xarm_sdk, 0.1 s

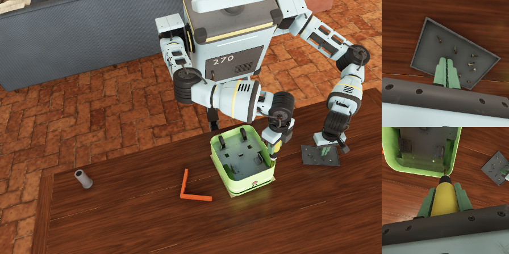R 568 -7 1004, 0 0 -100, -48 88 0, 36. L 517 258 775, 0 0 -100, -14 -99 0, 2. Base. Camera 1095 -323 1862, -64 5 -77, 23 97 -13
right.set_servo_cartesian([568.1, -6.8, 1004.4, 179.8, -0.1, -151.1])
right.set_gripper_position(276)
left.set_servo_cartesian([517.4, 258.4, 775.0, -180.0, -0.1, -7.9])
left.set_gripper_position(13)
base.move(0.0, 0.0, 0.0)

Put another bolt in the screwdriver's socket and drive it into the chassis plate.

right.set_servo_cartesian([567.0, -6.7, 999.9, 180.1, -0.1, -151.1])
right.set_gripper_position(198)
left.set_servo_cartesian([517.8, 258.3, 774.0, -180.0, -0.1, -7.9])
left.set_gripper_position(3)
base.move(0.0, -0.2, 0.0)
